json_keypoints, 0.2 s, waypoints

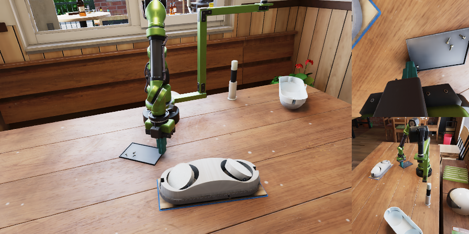R 262 -62 24, 0 1 -100, -63 -78 -1, 0. Camera 967 -203 556, -84 24 -49, 30 95 -5
{"arm": {"points": [261.4, -62.5, 143.9, 268.1, -54.1, 24.0, 255.5, -69.6, 23.9]}}

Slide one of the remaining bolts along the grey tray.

{"arm": {"points": [258.7, -64.1, 139.9, 265.3, -55.5, 20.0, 252.7, -71.2, 19.9]}}
